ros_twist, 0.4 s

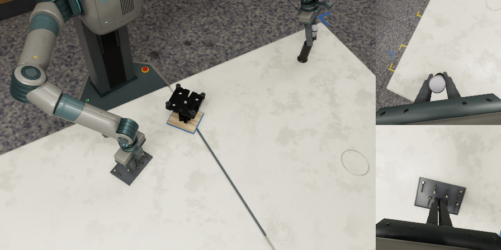R 682 -292 775, 0 0 -100, -41 91 0, 4. L 672 642 888, 31 12 -94, 37 -93 0, 33. Base. Camera 1322 -527 2128, -42 32 -85, 59 81 1

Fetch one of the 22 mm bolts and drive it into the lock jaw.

right_twist: {linear: {x: -0.001, y: 0.008, z: 0.066}, angular: {x: 0.00, y: 0.00, z: 0.04}}
right_gripper: {position: 0.000}
left_twist: {linear: {x: 0.002, y: 0.000, z: 0.076}, angular: {x: 0.00, y: 0.00, z: 0.00}}
left_gripper: {position: 0.018}
cmd_vel: {linear: {x: 0.000, y: 0.000}, angular: {z: 0.000}}
